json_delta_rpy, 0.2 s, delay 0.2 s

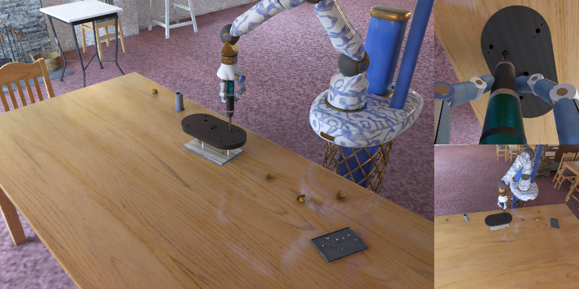R 387 -317 245, 0 2 -100, 72 -70 -1, 21, tips 0 -24 145, 16 9 145, -12 7 146. Base. Camera 1389 662 933, -58 -61 -54, -72 69 0

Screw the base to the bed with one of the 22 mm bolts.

{"arm": {"position": {"x": -0.9, "y": 0.8, "z": -1.0}, "grip": 0.05, "thumb": {"thumb_x": -1.0, "thumb_y": -9.0, "thumb_z": 6.9}, "index": {"index_x": 6.0, "index_y": 6.0, "index_z": 11.9}, "middle": {"middle_x": -4.9, "middle_y": 3.1, "middle_z": 4.9}}}
